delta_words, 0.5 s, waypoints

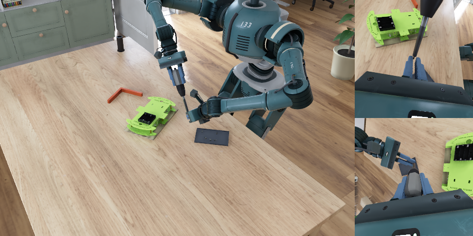R 5 776 1251, 28 86 -42, -89 40 21, 31. L 55 905 1180, -41 67 62, 83 0 56, 7. Base. Camera 1017, 0 61 79, 100 0 0

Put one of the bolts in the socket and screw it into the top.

R left 4 up 7 away 4 tipaway 0 close 31 L right 10 down 1 near 9 ccw 2 tipright 3 open 3 B500500500
